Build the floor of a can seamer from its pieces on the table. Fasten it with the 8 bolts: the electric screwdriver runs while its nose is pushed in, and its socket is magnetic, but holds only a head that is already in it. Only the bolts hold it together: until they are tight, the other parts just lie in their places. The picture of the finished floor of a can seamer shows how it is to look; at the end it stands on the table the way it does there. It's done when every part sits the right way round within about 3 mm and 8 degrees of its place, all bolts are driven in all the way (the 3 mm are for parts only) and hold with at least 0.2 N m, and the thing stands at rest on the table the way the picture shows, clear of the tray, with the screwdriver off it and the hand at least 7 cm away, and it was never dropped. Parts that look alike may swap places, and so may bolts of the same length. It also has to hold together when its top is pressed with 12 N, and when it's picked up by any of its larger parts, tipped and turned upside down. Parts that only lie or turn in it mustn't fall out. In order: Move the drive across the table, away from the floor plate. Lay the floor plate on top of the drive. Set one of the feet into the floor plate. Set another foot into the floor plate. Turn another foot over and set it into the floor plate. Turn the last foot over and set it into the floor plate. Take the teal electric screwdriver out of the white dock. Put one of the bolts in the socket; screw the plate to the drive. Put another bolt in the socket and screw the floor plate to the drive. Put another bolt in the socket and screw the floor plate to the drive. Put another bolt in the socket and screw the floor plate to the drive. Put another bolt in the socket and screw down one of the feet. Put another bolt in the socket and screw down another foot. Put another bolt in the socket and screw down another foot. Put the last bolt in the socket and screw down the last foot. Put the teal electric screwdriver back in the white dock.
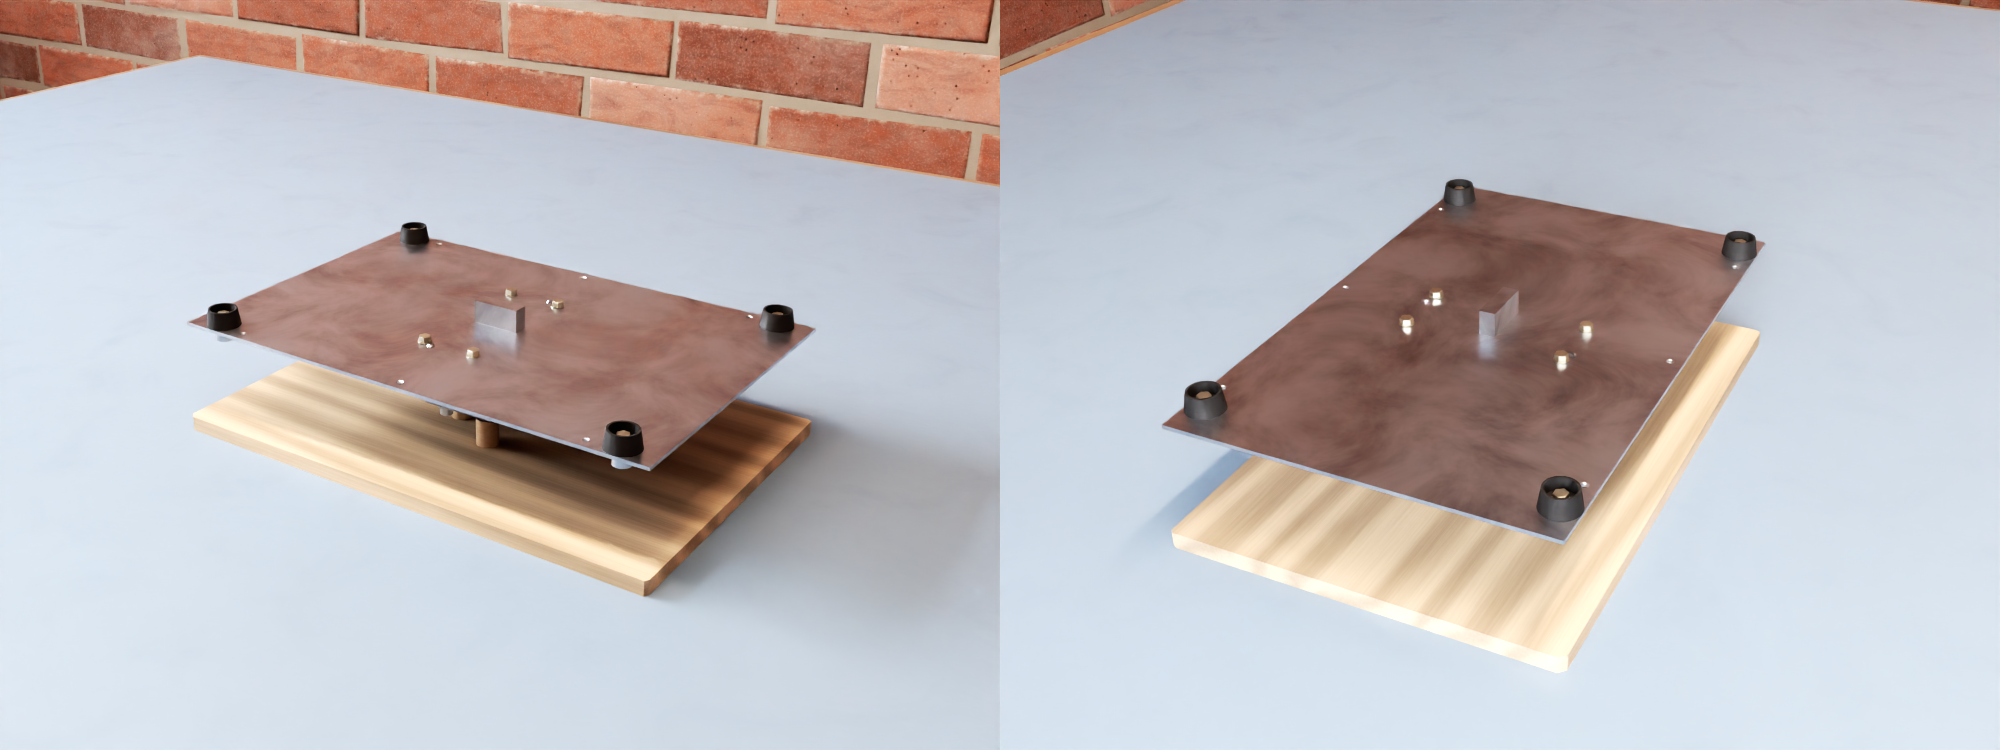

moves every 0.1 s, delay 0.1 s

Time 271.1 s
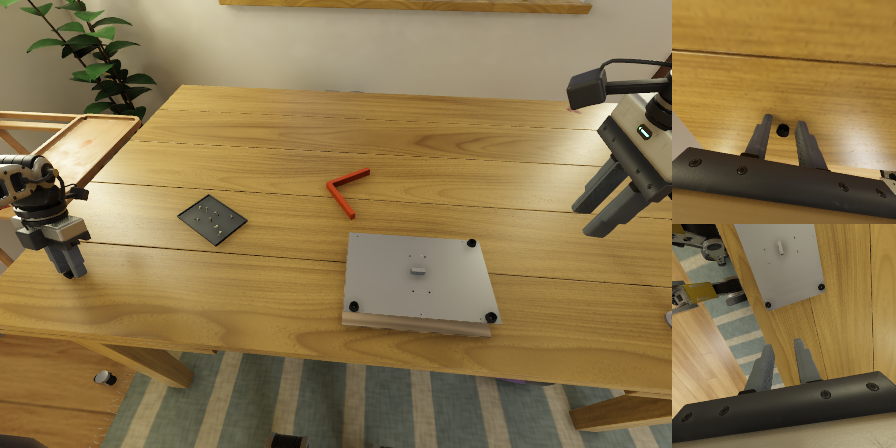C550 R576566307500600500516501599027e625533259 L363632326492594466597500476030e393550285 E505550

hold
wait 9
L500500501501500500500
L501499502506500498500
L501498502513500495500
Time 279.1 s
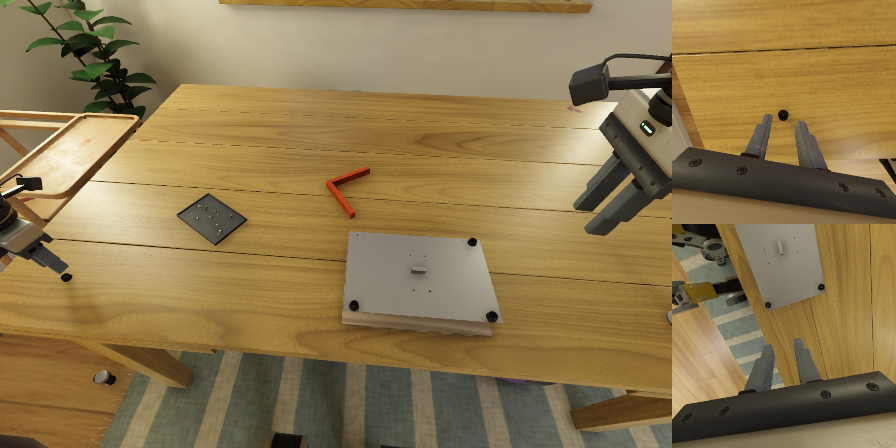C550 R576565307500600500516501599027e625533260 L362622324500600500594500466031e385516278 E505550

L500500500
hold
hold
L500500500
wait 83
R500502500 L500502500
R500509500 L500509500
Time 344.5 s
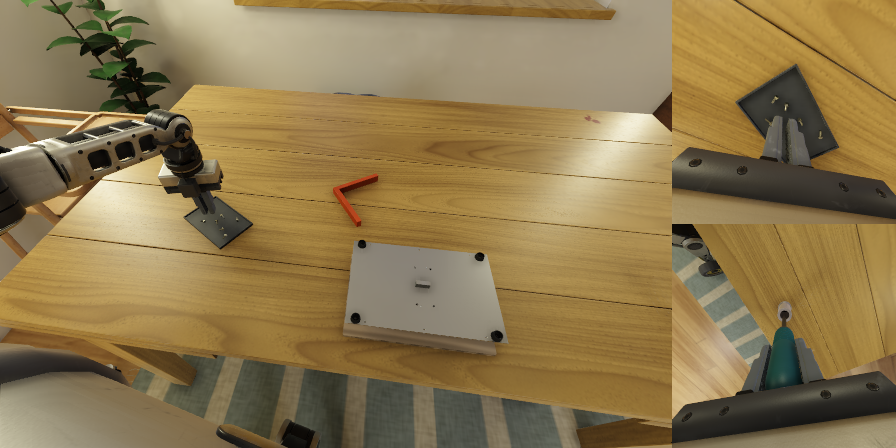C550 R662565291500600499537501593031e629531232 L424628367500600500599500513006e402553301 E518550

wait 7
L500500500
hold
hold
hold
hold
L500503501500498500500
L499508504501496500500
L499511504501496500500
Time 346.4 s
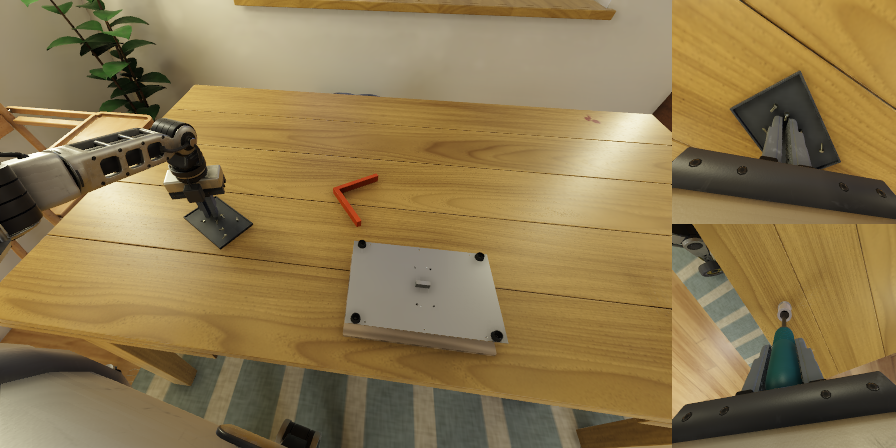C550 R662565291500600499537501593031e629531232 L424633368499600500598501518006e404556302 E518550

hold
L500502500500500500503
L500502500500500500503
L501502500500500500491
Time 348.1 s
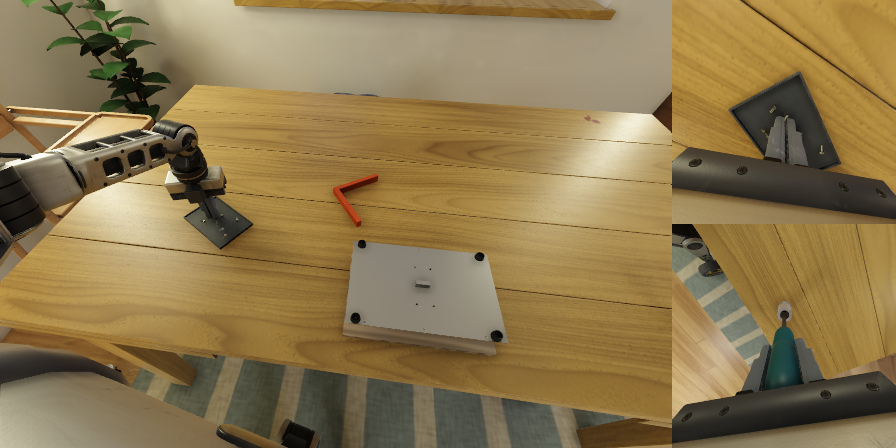C550 R662565291500600499537501593031e629531232 L424633368499600500598501518001e405556302 E518550

hold
hold
hold
hold
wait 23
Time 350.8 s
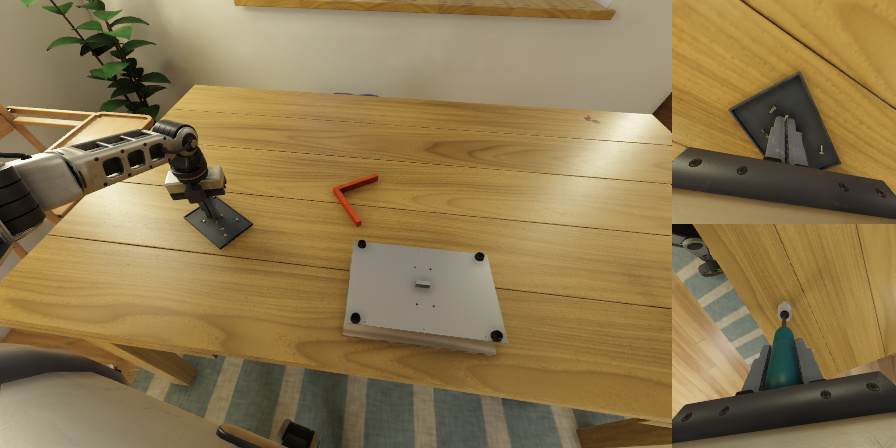C550 R662565291500600499537501593031e629531232 L424633368499600500598501518001e405556302 E518550

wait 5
R495499501500501500500 L500497499
R486498504500504501500 L500488498
R475499507500507502500 L505480496500506497500
R464501510501510503500 L517480490498518491500
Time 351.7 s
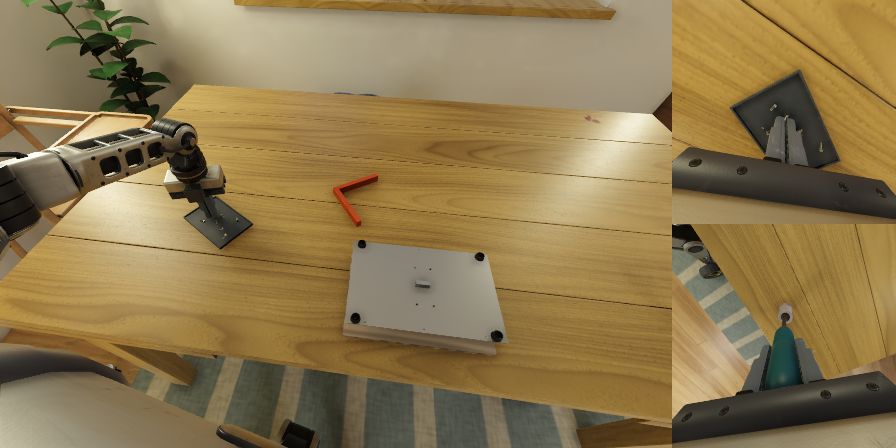C550 R658564292499600499541501591031e629531231 L424630367500600500599500517001e402554301 E518550

R456502511501512504500 L525484486498529486500
R451500511501514504500 L529487485500535483500
R449498511500514504500 L531489485502537482500
R449498512500514504500 L532490486504537481500
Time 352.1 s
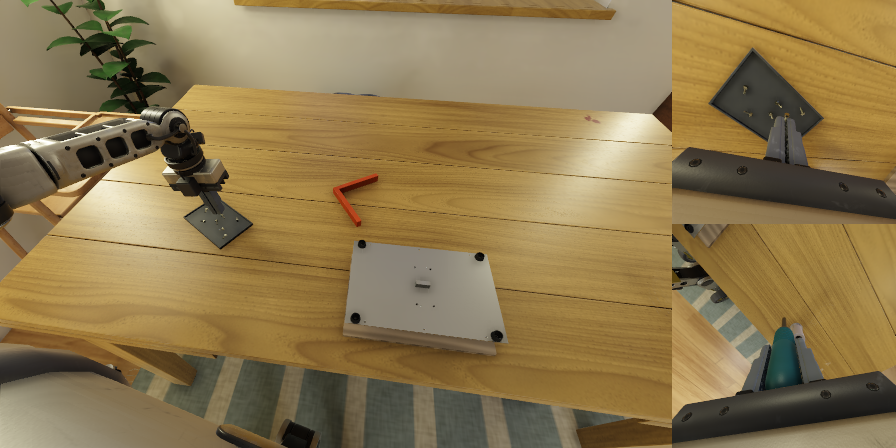C550 R642565296495600501555502584031e629533229 L434624363517599496597483480001e399553299 E518550

R449497514500514505500e498501509 L532490486506536480500
R449498516500514505500 L532490484509535480500
R448498516499514505500 L532489484512534479500
R448499515499514504500e496502518 L532488485513533478500
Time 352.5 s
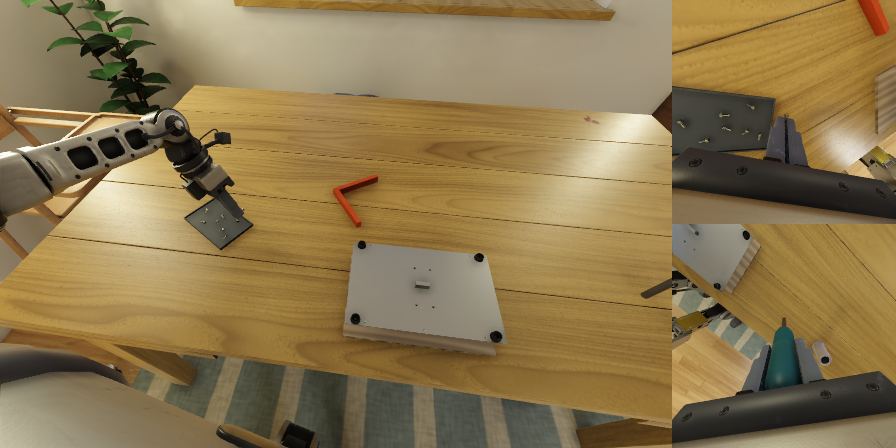C550 R617566303488599502573507568031e628536235 L450620355543590489558463427001e398554296 E518550

R450499515499513504500 L532487487515532478500
R451499515499513505500 L532487485517531478500
R451499515499514505500 L532486485519529477500
R452501514499514505500 L531489485521527476500
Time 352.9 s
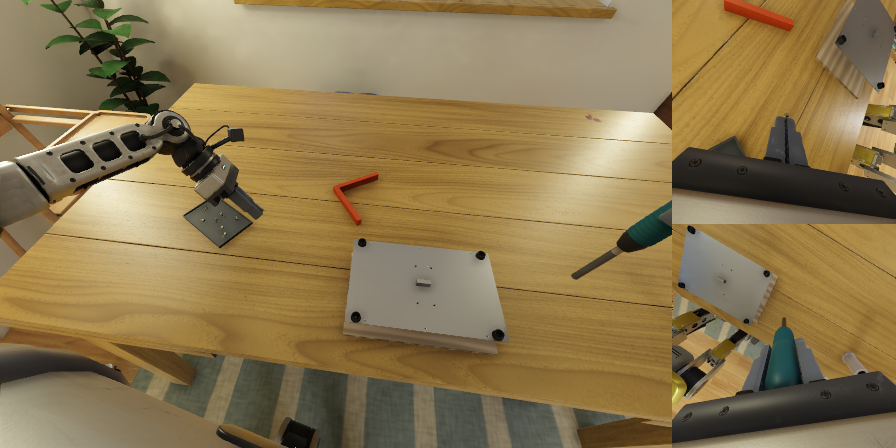C550 R595564309483598503584513552031e625535244 L464612349564575484506474404001e397557294 E518550

R452501514499514505500 L533492485519522480500
R452500515498514504500 L539497484512513488500
R452500515498513504500 L539500485505506494500
R451499515498513505500 L530502490
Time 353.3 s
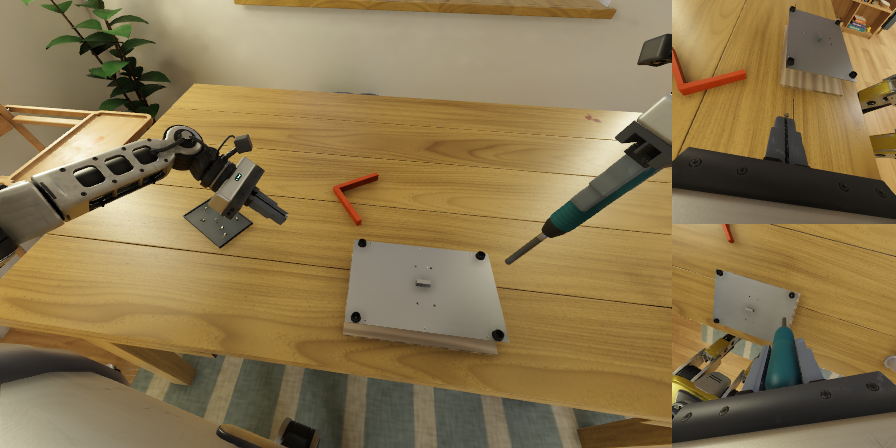C550 R574565315478597505592520533031e619537256 L480609343576562481476499403001e400563294 E518550

R449499514498514505500 L519502495
R449499515498514505500 L509500499
R449499514497513505500
R449499513497513505500
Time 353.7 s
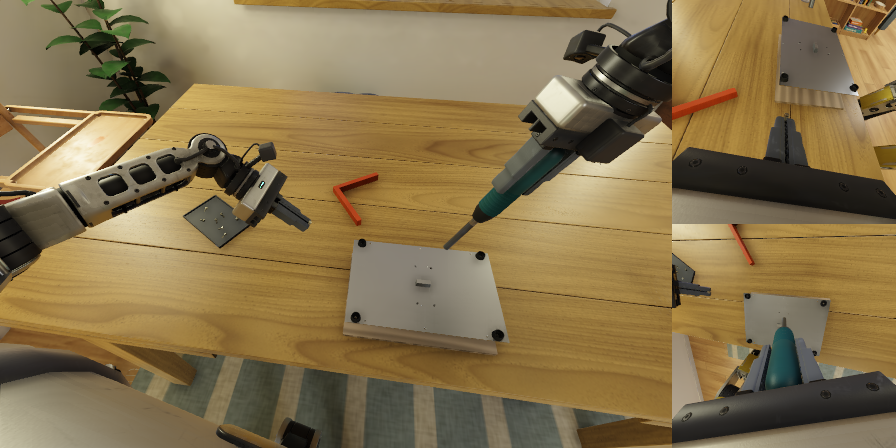C550 R552565322472596507595527513031e609538268 L487610341576561481476499403001e402564295 E518550

R450500513497513505500
R452500514497513506500
R452500515497513506500
R451500514497513505500
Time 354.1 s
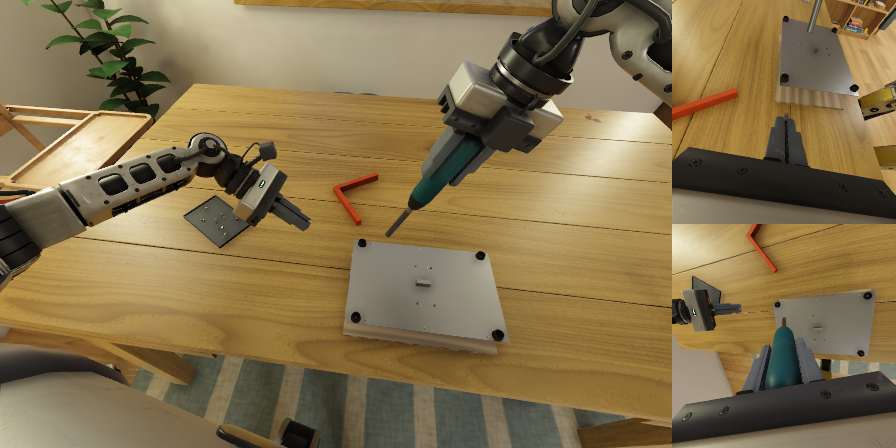C550 R530565328466594508594534493031e596539278 L487610341576561481476499403001e402564295 E518550

R451500512497513505500
R454500512496512505500
R463503511496511505500
R476508508498508504500
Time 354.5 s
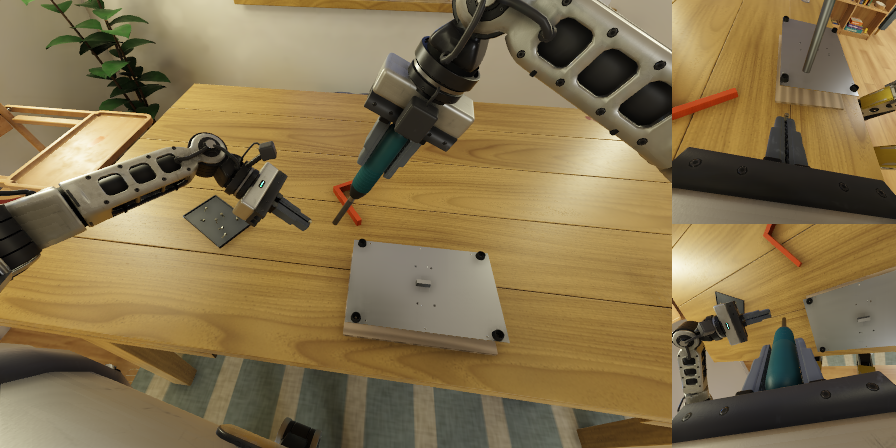C550 R510566333461592509588540474031e583539285 L487610341576561481476499403001e402564295 E518550

R488509503499505502500
R496505501 L500500499
R499501500
hold
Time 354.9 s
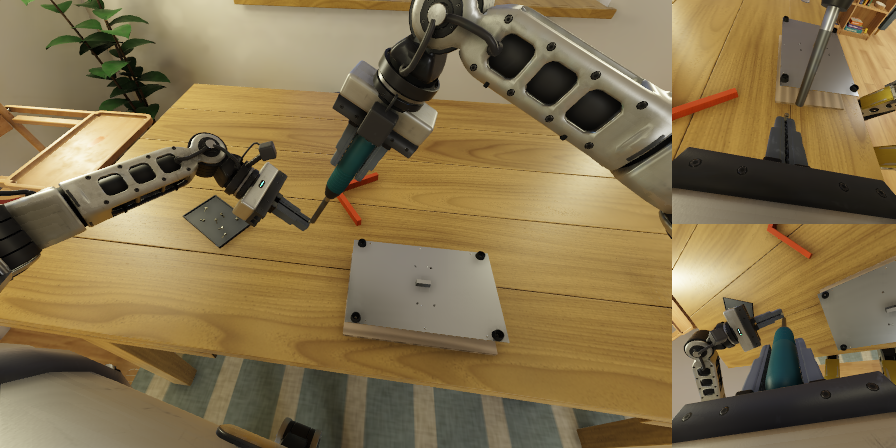C550 R505569334460591510585541467031e581540286 L487610341576561480476499403001e402564294 E518550

R500499499500500501500
hold
hold
hold
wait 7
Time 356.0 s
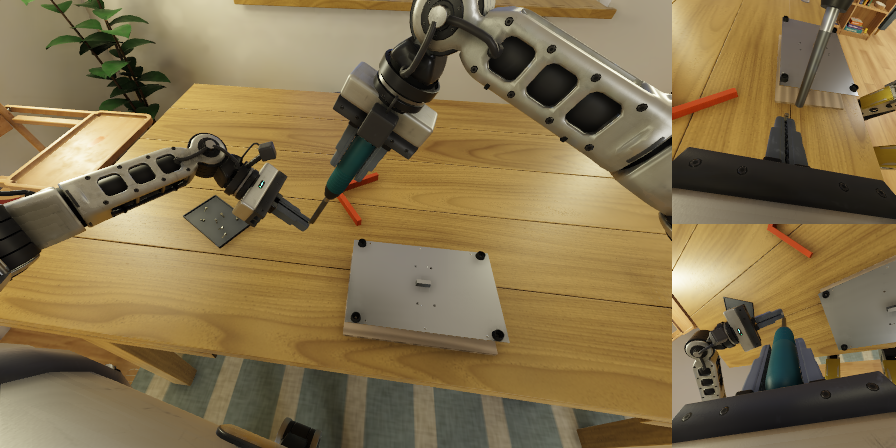C550 R504569334459591510585542467031e581541286 L487610341576561481476499403001e402564294 E518550

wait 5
R500501502502497500500
R499505507505490499500
R498506509509480497500
R498503505514469496500
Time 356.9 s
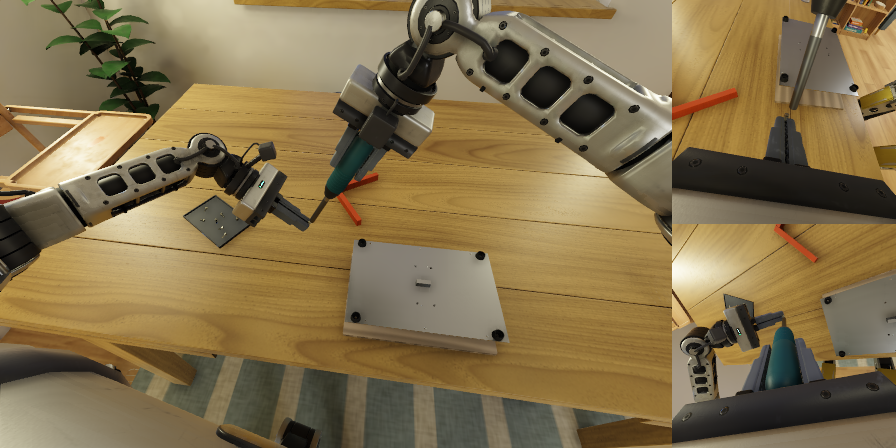C550 R504571337460591510590542484031e579541286 L487610341576561481476499403001e402564294 E518550

R499499502516464496500
R499500500513471497500
R498502501508481498500
R499502500504491499500
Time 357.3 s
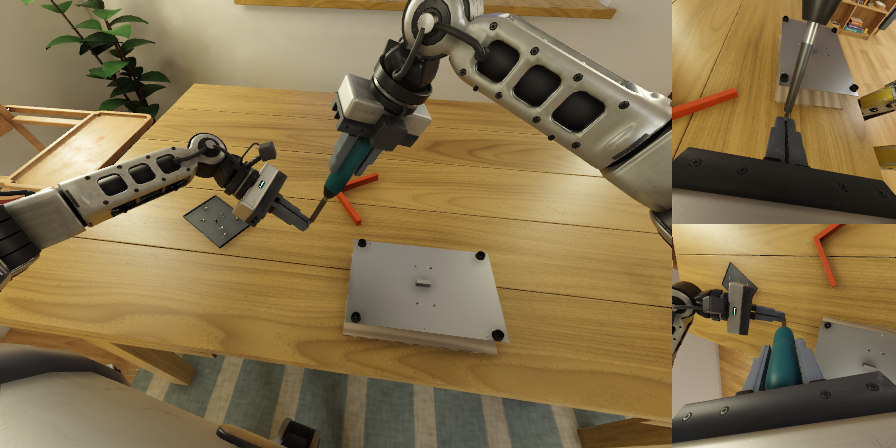C550 R503572337460591510588536530031e579540287 L487610341576561481476499403001e402564294 E518550

hold
hold
hold
hold
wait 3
